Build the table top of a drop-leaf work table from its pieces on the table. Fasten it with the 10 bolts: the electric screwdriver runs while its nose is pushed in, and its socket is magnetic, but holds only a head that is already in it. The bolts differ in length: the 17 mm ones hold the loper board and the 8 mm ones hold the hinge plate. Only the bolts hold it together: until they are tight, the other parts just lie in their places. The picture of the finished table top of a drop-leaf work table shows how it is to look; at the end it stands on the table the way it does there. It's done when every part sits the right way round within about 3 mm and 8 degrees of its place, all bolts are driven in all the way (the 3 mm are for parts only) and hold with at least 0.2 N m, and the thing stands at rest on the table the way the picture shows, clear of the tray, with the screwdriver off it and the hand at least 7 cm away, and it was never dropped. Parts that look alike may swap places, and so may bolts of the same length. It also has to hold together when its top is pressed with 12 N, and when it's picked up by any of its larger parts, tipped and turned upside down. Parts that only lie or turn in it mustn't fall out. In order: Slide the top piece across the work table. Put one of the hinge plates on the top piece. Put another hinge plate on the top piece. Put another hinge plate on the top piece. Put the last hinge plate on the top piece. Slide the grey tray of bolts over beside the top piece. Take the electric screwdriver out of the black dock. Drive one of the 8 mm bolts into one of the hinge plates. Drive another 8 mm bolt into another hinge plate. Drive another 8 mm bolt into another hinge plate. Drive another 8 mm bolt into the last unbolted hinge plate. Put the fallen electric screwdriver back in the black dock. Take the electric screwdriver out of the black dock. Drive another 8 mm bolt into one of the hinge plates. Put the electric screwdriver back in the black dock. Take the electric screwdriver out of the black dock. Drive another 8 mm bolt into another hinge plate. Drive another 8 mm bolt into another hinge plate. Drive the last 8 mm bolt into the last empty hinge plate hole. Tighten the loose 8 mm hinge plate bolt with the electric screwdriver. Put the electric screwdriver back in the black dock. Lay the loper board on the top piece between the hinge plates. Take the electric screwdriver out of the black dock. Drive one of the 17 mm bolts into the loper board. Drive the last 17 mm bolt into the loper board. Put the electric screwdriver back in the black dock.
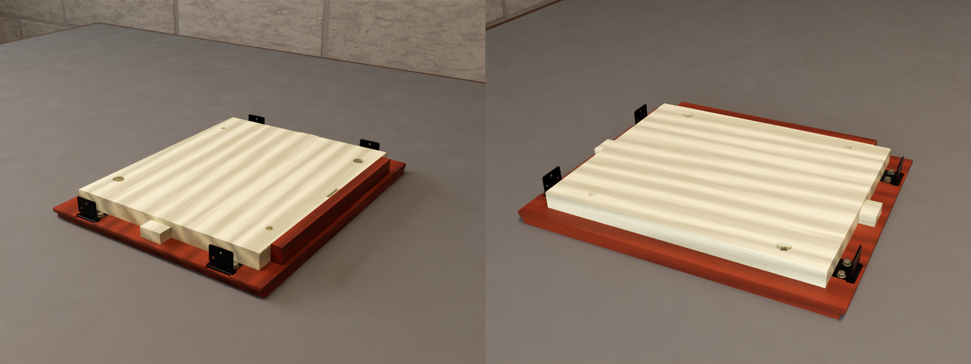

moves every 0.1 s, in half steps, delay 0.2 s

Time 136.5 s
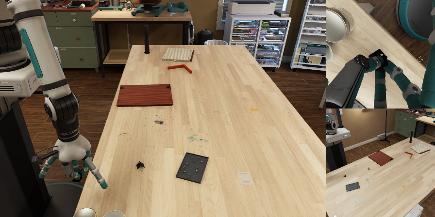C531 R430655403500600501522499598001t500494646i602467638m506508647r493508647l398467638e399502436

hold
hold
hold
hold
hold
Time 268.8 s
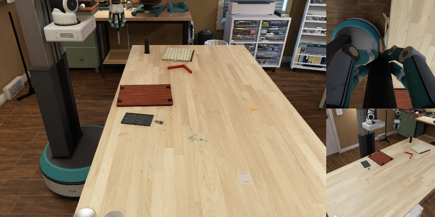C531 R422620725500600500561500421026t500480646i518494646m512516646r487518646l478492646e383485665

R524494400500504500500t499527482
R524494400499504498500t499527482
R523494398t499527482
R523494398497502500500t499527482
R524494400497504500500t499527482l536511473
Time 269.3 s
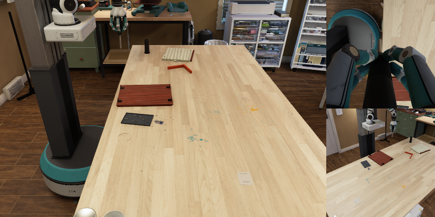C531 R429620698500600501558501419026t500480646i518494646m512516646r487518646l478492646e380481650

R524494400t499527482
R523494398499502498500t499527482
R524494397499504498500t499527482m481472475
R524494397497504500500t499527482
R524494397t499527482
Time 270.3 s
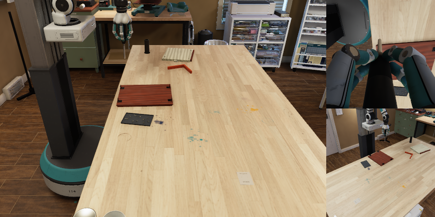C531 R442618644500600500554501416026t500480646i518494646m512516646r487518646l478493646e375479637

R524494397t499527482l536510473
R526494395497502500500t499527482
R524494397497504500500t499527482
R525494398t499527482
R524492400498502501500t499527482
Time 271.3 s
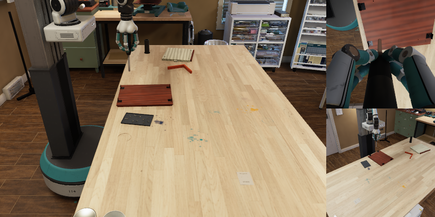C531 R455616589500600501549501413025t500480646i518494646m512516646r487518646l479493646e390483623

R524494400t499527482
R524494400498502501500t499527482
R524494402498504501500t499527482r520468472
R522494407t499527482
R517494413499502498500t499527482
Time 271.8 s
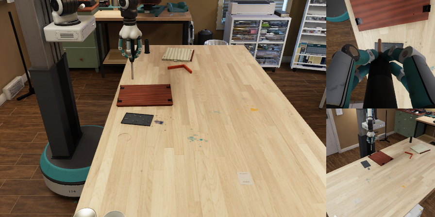C531 R461616564500600501547500412025t500480646i518494646m512516646r487518646l479493646e399490610

R515496426499502498500t499527482
R512502444t499527482
R508506464497502500500t499527482
R504508486t499527482m481473476
R499508498t499527482
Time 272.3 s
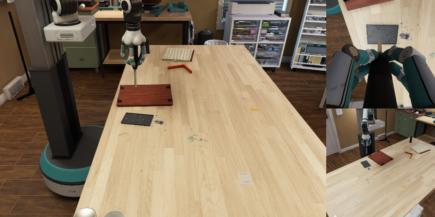C531 R467616539500600501544501410025t500480646i518494646m512516646r487518646l479493646e405498598

Rt499527482
Rt499527482
Rt499527482
Rt499527482
Rt499527482
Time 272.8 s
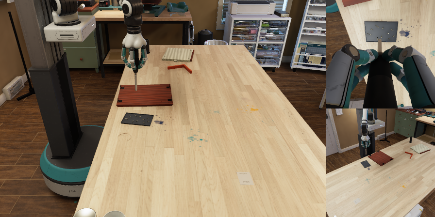C531 R468618537500600500544500410025t500480646i518494646m512516646r487518646l479493646e406499597

Rt499527482
Rt499527482
Rt499527482
Rt499527482
Rt499527482
Rt499527482
Rt499527482
Rt499527482
Rt499527482
Rt499527482
Rt499527482
Rt499527482
Rt499527482
Rt499527482
Rt499527482
Rt499527482
Rt499527482
Rt499527481
Rt499527481
Rt499527482
Rt499527482
Rt499527482
Rt499527482
Rt499527482
Rt499527482
Rt499527482
Rt499527482
Rt499527482
Rt499527482
Rt499527482
Rt499527482
Rt499527482r521469472
Rt499527482
Rt499527482
Rt499527482
Rt499527482l536509473
Rt499527482i464511470
Rt499527482
Rt499527482
Rt499527482
Rt499527482
Rt499527482
Rt499527482
Rt499527482
Rt499527482
Rt499527482r520468472
Rt499527482l535510474
Rt499527482 B496503500
Rt499527482 B486510500
Rt499527482 B475518500
Rt499527482 B471521500
Rt499527482 B476518500
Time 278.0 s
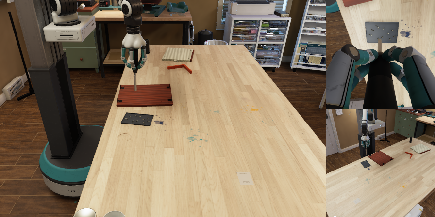C531 R467619538500600500544500410025t500480646i518494646m512516646r487518646l479492646e403499599

Rt499527482 B487509500
Rt499527482m481473477
Rt499527482
Rt499527482
Rt499527482
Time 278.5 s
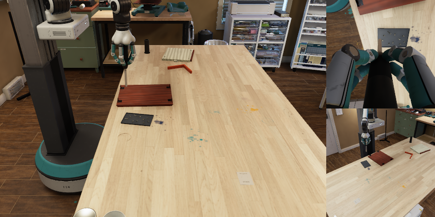C531 R455618547500600499544499410025t500480646i518494646m512516646r487518646l479492646e394499606

Rt499527482
Rt499527482
Rt499527482
Rt499527482
Rt499527482
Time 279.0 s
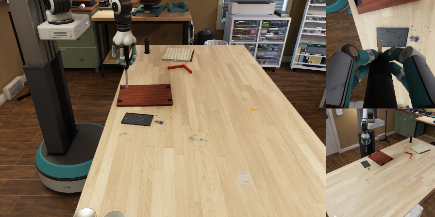C531 R456618546500600500544500410025t500480646i518494646m512516646r487518646l479492646e394499606

Rt499527482r521468472
Rt499527482
Rt499527482
Rt499527482
Rt499527482
Rt499527482
Rt499527482
Rt499527482
Rt499527482
Rt499527482
Rt499527482
Rt499527482
Rt499527482
Rt499527482
Rt499527482
Rt499527482
Rt499527482
Rt499527482
Rt499527482
Rt499527482
Rt499527482
Rt499527482
Rt499527482
Rt499527482
Rt499527482
Rt499527482
Rt499527482
Rt499527482l535511474
Rt499527482
Rt499527482
Rt499527482
Rt499527482l536510474
Rt499527482
Rt499527482
Rt499527482
Rt499527482
Rt499527482
Rt499527482
Rt499527482
Rt499527482
Rt499527482
R500498500t499527482
R509506495500494500500t499527482
R518518487502488499500t499527482
R533534477503482500500t499527482
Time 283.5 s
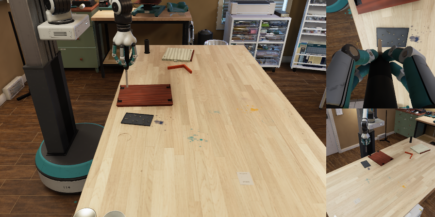C531 R456618546500600500544500410025t500480646i518494646m512516646r487518646l479493646e394500605

R542546469503478500500t499527482
R548552464502474499500t499527482
R551554461502472499500t499527482
R551556461503472497500t499527482
R551556464503474497500t499527481
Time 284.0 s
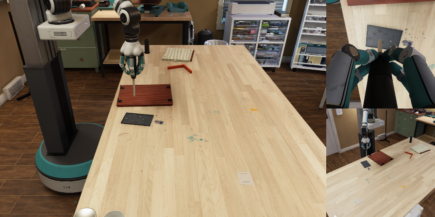C531 R464627540499600502557502418025t500480646i518494646m512516646r487518646l479492646e403512597

R543552468500480497500t499528481
R536546477499488498500t499528481
R521536487499494498500t499527482
R509526495t499527482l535511474
R502516499t499527482
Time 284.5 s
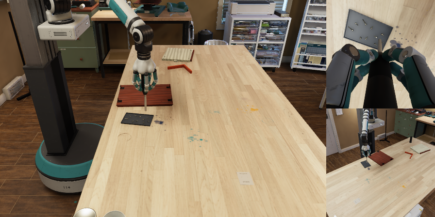C531 R479645530499600504574503433025t500480646i518494646m512516646r487518646l479492646e413534589

R498510501t499528481
R498502501t499528481
Rt499527482
Rt499527482
Rt499527481
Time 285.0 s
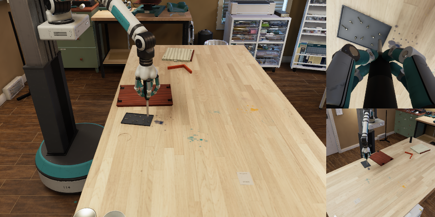C531 R480650529500600504575503434025t500480646i518494646m512516646r487518646l479492646e414539588

Rt499528481
Rt499528481
Rt499527482
Rt499527482
Rt499527481
Rt499528481
Rt499528481
Rt499527482
Rt499527482
Rt499527481
Rt499528481
Rt499528481
Rt499527482
Rt499527482
Rt499527481
Rt499528481
Rt499528481
Rt499527482l535512474
Rt499527482
Rt499527481
Rt499528481
R497502508t499527481
R495510518t499527481
R493512519t499527481
R493512514t499527481
R495510507t499527481
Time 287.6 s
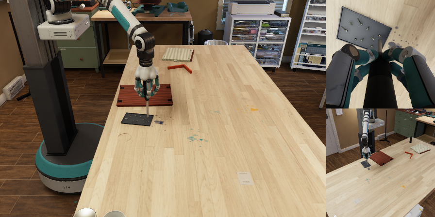C531 R480652530500600504575503434025t500480646i518494646m512516646r487518646l479493646e414538588

R497508503t499527481
R498502501t499527481r521468471
R498500501t499527482l535511474
Rt499527482
R497500503t499527482
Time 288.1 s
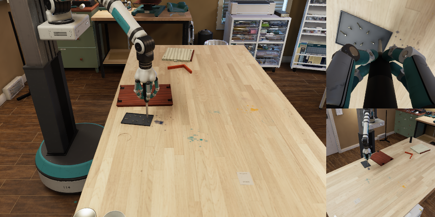C531 R479655532500600504575503434025t500480646i518494646m512516646r487518646l479493646e415539588

R500500506500486500500t499527482m480474477
R501500510500464500500t499527482
R501500513500452500500t499527482
R499500514500450500500t499527482
R502500514500450500500t499527482
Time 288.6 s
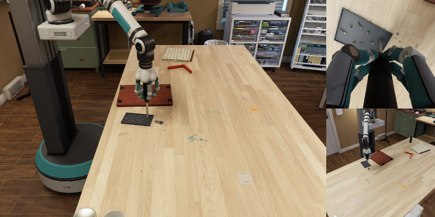C531 R479655532499600504583503444025t500480646i518494646m512516646r487518646l479493646e415539589

R502498514502450499500t499527482r521468472
R501498513502450499500t499527482r521468471
R502500511500450500500t499527482
R503500513500456500500t499527482
R502498514500468500500t499527482
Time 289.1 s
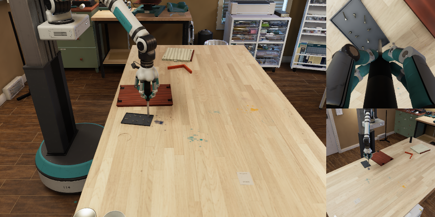C531 R480655535498600503599502487025t500480646i518494646m512516646r487518646l479492646e416538590

R502498514500482500500t499527482
R505498514t499527482m481473477
R505498512500492500500t499527482
R502498506502484499500t499527482
R500498503503476500500t499527482l535512473
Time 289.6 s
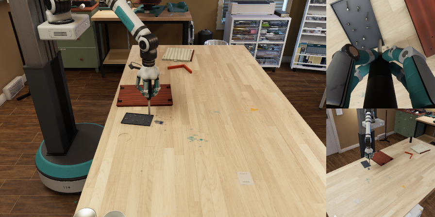C531 R481655538497600502599503512025t500480646i518494646m512516646r487518646l479492646e417537592

R498500501503472500500t499527482
R498498501502478499500t499527482
R498496501502490499500t499527482
Rt499527482
R498494501t499527482
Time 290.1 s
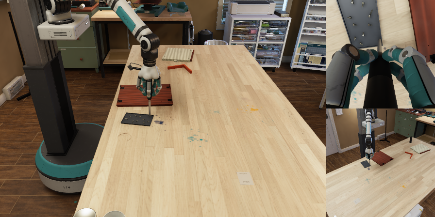C531 R482655539496600502595503532025t500480646i517494646m512516646r487518646l479492646e418538592

R497492503t499527482
R497492503t499527482
R498492501t499527482
R498490501t499527482
Rt499527482
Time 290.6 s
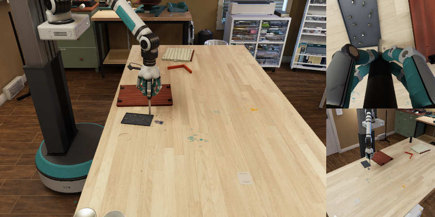C531 R482655539496600502594503533025t500480646i518494646m512516646r487518646l479493646e417537592

R498494501t499527482
Rt499527482
Rt499527482
Rt499527482
Rt499527482
R497494503t499527482
R491488502499508496500t499527482
R484480500501516489500t499527482
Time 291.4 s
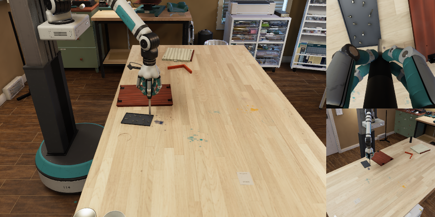C531 R482654539496600503594503533025t500480646i518494646m512516646r487518646l479493646e417537592

R472480501504530480500t499527482m481474478
R459488499507544475500t499527482
R455496497510552472500t499527482
R454500495513556470500t499527482r521467471
R454506495518556469500t499527482
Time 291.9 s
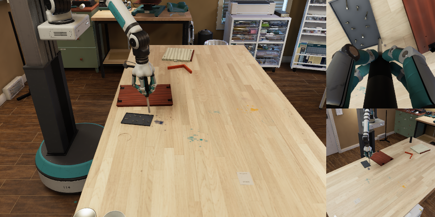C531 R477651538510599504599489511025t500480646i518494646m512516646r487518646l479493646e411527591

R454508495521554469500t499527482
R455512497525552470500t499527482
R456512496529550469500t499527482
R456516496532548470500t499527482
R458518494535548470500t499527482
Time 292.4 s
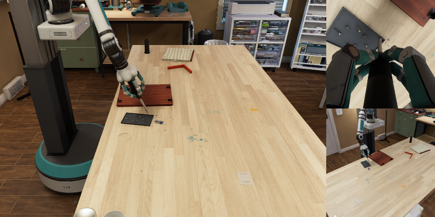C531 R467653537538592508587467463025t500480646i517494646m512516646r487518646l479493646e399520586

R461520494537546470500t499527482
R462522496539542471500t499527482
R464524495543540473500t499527482
R465526496546538471500t499527482
R466532495547534469500t499527482
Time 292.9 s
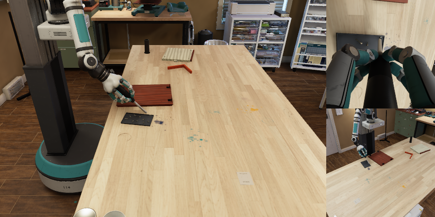C531 R456659535568573511546470417025t500480646i517494646m512516646r487518646l479493646e389527575

R466536495549530471500t499527482
R469538495544524472500t499527482
R473538497537518473500t499527482i465512471
R482536500527512476500t498527482
R487530501514506483500t498527482
